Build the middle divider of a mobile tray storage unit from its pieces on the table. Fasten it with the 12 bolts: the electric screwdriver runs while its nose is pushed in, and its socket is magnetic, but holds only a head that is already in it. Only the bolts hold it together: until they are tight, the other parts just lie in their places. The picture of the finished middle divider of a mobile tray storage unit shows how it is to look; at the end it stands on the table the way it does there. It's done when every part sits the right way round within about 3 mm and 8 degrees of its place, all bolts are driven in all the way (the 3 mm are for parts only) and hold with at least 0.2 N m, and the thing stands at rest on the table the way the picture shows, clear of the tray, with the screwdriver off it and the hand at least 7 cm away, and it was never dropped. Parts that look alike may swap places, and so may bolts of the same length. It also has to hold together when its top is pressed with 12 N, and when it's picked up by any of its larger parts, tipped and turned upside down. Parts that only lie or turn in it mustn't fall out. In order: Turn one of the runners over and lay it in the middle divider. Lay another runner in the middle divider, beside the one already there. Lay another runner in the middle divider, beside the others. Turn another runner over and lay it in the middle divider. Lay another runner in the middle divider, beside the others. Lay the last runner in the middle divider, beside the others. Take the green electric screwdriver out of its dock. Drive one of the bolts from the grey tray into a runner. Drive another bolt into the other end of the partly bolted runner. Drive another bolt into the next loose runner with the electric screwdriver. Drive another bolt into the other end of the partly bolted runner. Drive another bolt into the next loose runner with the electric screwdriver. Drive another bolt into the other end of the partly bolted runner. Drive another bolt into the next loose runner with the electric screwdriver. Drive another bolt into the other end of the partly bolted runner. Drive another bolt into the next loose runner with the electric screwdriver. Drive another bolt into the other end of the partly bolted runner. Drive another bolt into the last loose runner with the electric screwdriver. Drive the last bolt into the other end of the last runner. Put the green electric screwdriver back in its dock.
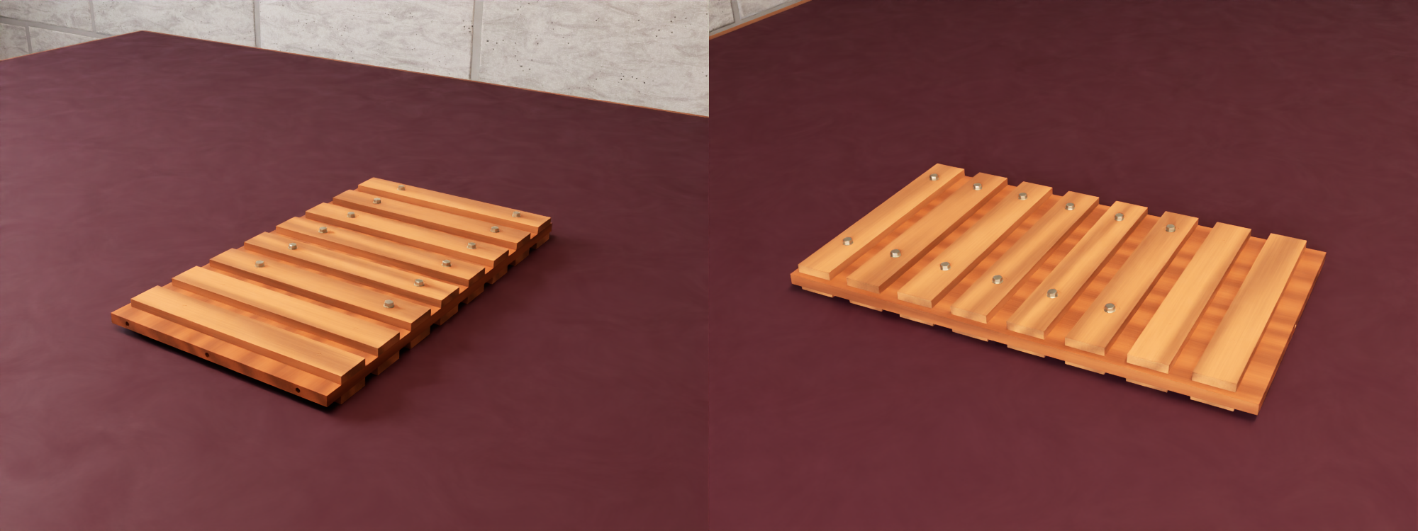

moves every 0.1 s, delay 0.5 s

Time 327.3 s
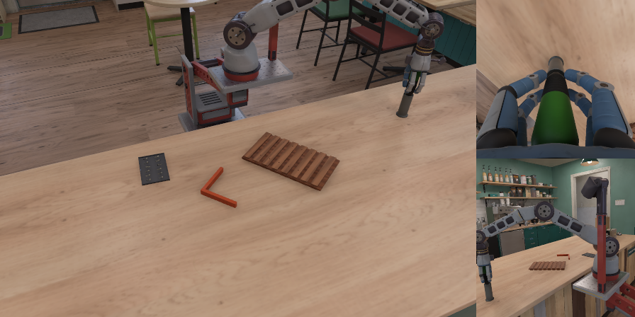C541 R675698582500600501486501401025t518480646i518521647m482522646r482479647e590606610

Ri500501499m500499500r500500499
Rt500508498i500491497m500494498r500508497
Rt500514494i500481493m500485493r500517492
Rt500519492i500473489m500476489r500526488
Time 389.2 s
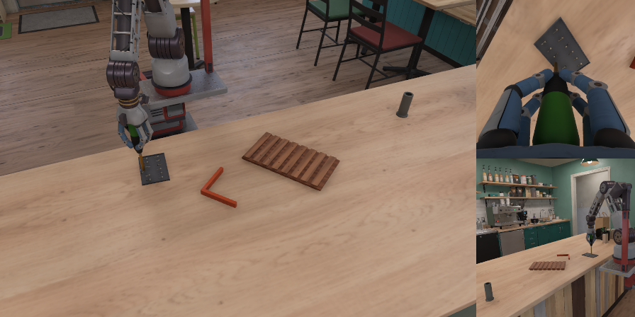C541 R418697493499600499593501463008t520489645i518513646m482513645r482488646e425568561

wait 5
R500500500
R502500501500507500500
R504500504500514500500
R504500504500518500500
R503500503500519500500
R503500502500520500500
R504500503500520499500
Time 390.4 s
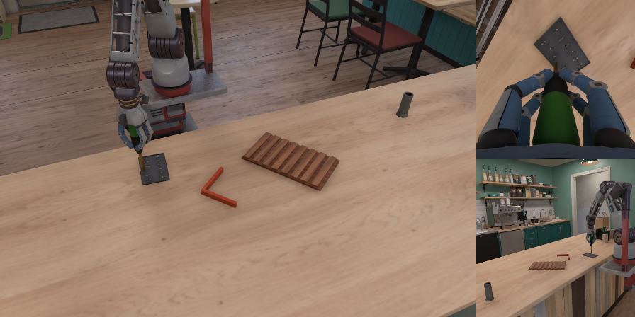C541 R418697493499600499593501463008t520489645i518513646m482513645r482488646e425568560

R504500502500519499500
R504500501500519500500
R504500501500519500500
R503500501500518500500
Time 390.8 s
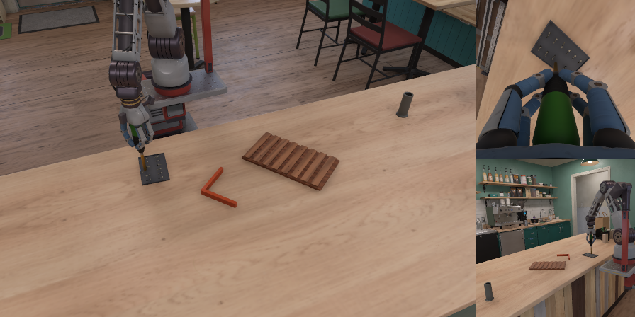C541 R419697494498600499581501442008t520489645i518513646m482513645r482488646e426568561

R501500500500513500500
R499499499
hold
R499500500
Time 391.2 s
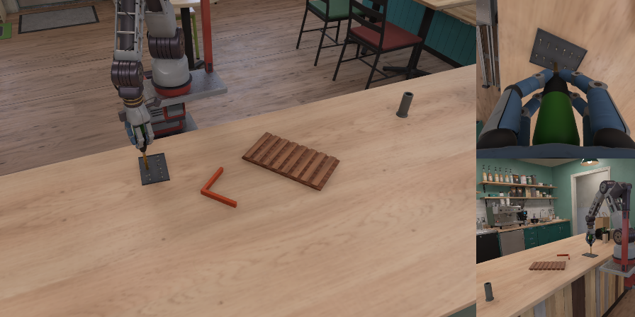C541 R421697495498600499561500421008t520489645i518513646m482513645r482488646e427568561

hold
hold
hold
hold
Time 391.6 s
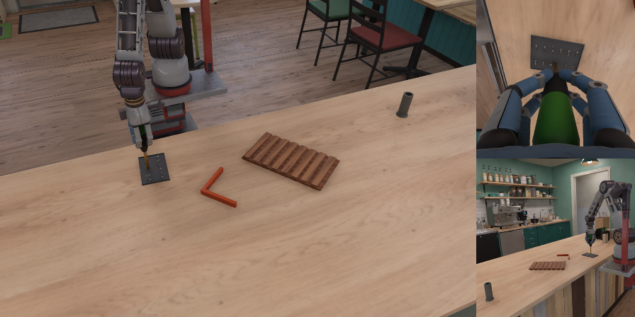C541 R422697495498600500546501411008t520489645i518513646m482513645r482488646e427568561

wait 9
R500499500
R500498500
R500496500
R500495500
R500494500500499500500
R502496501500496501500
R504497501499492503500
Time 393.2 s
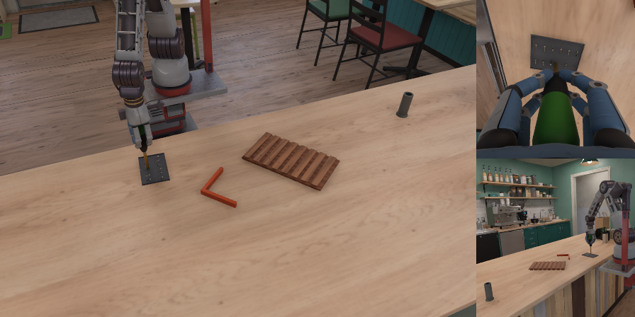C541 R421697495498600500546500411008t520489645i518513646m482513645r482488646e427568561

R507498502499487505500
R509497502500483506500
R511498503500479508500
R513499503500476510500
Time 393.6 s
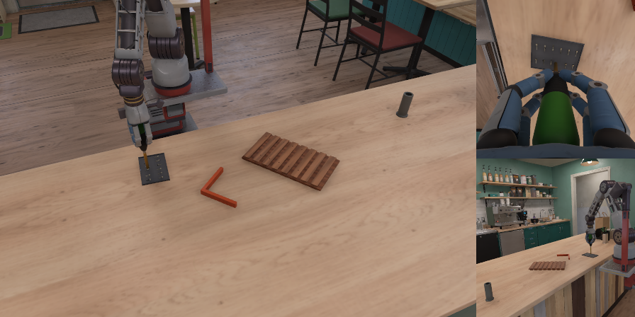C541 R421696495498600500546500411008t520489645i518513646m482513645r482488646e427567562

R515499504501473511500
R516500504503472512500
R517501505504471513500
R517503504505471513500
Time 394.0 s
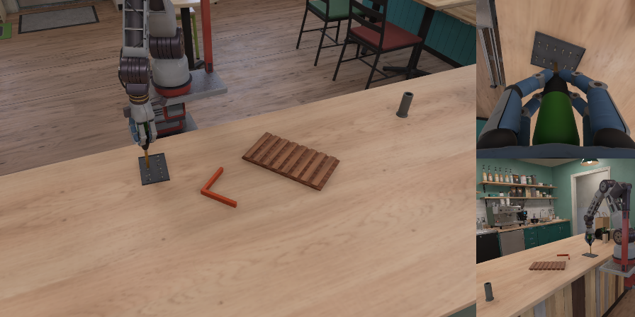C541 R424695495492600498561503421008t520489645i518513646m482513645r482488646e429566564

R516503504506472513500
R515504504507473513500
R515504504508473513500
R515505504509473514500
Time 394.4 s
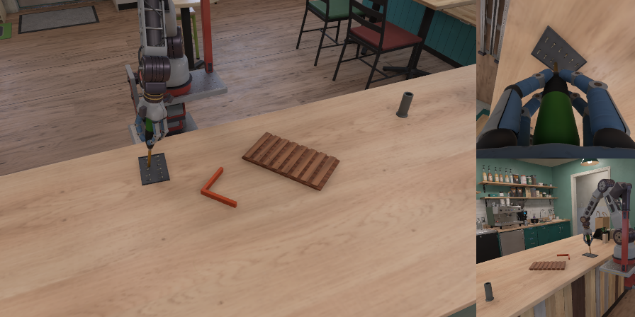C541 R429695497478597494585516449008t520489645i518513646m482513645r482488646e435566565

R514505505510474514500
R514505505511475514500
R514507504512475515500
R514508504513475515500
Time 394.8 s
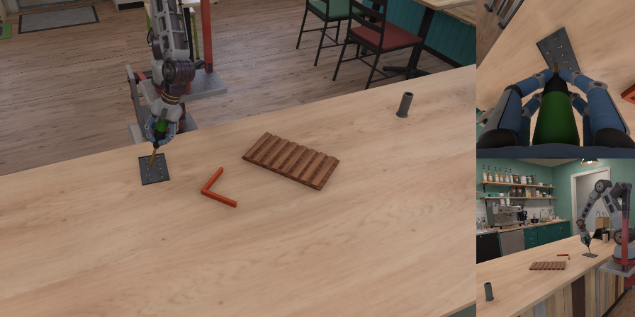C541 R436697499463592489593536489008t520489645i518513646m482513645r482488646e442567564

R513508504514477515500
R513508505515478516500
R513509504516478516500
R512510504517478516500
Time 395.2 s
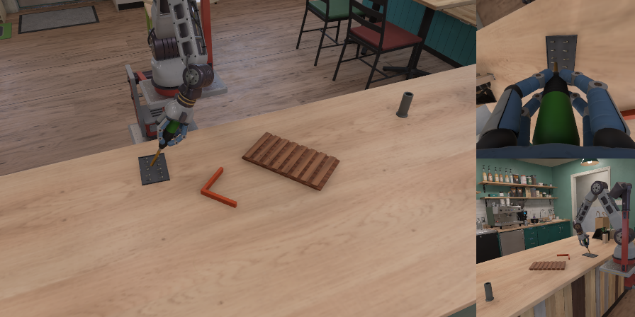C541 R441699501449585485579553530008t520489645i518513646m482513645r482488646e451570561

R511510504518479516500
R512510504518481517500
R511510504519482517500
R510511504520483516500
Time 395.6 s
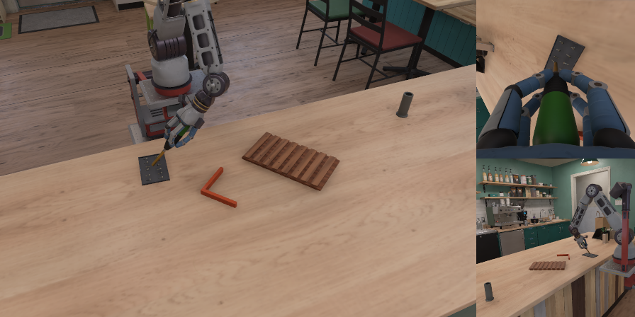C541 R446703502436575481549558565008t520489645i518513646m482513645r482488646e461575557

R509510504519484515500
R509510503517486514500
R507509503515489512500
R505507502512492510500
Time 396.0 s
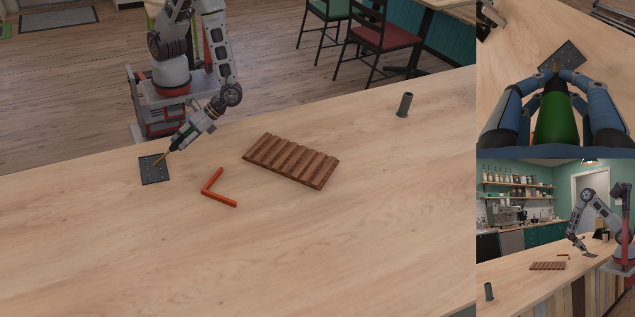C541 R451706504426563478513545588008t520489645i518513646m482513645r482488646e472583552

R503505502509494508500
R503504501506496505500
R502502501504497503500
R501501500503498502500
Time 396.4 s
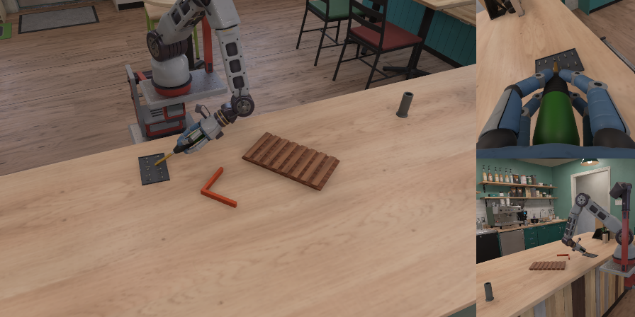C541 R454711505418552475483519597008t520489645i518513646m482513645r482488646e482592549

hold
R500500500
hold
hold
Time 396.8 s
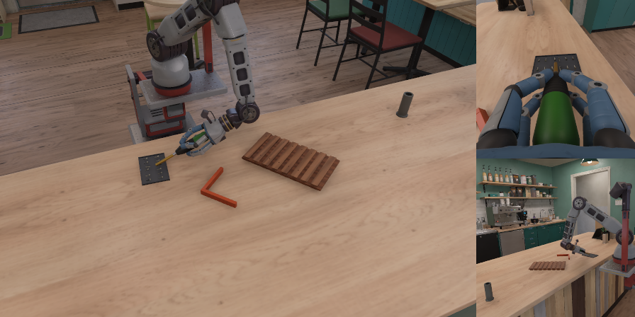C541 R456713506414545474472502596008t520489645i518513646m482513645r482488646e486597547

hold
hold
hold
hold
